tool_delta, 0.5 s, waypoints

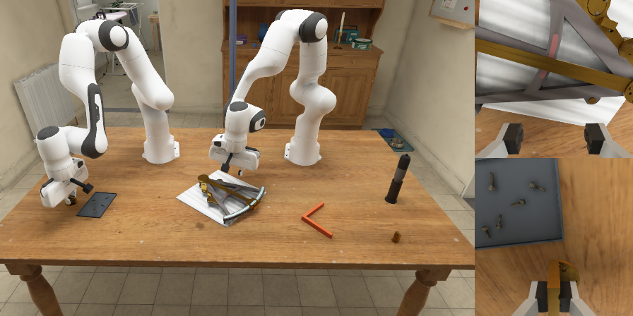R -620 749 902, -1 100 -1, -24 -1 -97, 8. L -12 703 1035, -8 100 0, -94 -7 34, 55. Camera 822, 1 53 85, 100 -1 0

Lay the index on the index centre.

R608460491501501432497 L510378491500497555496
